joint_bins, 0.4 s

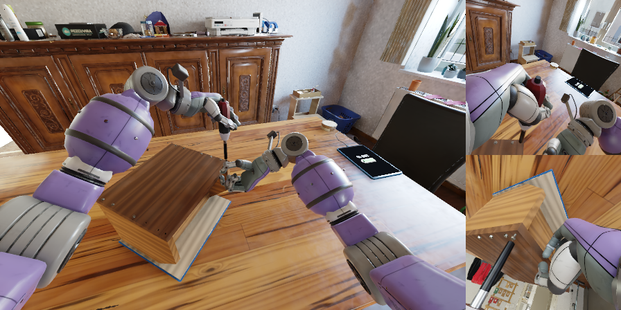R joints 58 25 -13 84 88 -89 119, 551 -86 213, 12 98 14, -5 15 -99, 1, tips 18 35 107, 18 59 108, 6 43 74, -10 40 66. L joints 93 4 -39 66 75 -68 27, 597 -143 341, -34 -66 -67, -86 50 -5, 0, tips 15 -41 123, 23 -49 124, 5 -44 121, -10 -44 55. Torso joints 433. Base. Head -15 37. Camera 170 -23 570, 77 -21 -60, -27 -96 0

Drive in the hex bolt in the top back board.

128 128 128 128 128 128 128 4 128 128 128 128 128 128 128 128 128 128 128 128 128 128 128 128 128 128 128 0 128 128 128 128 129 129 128 128 128 128 128 128 128 128 128 128 128 128
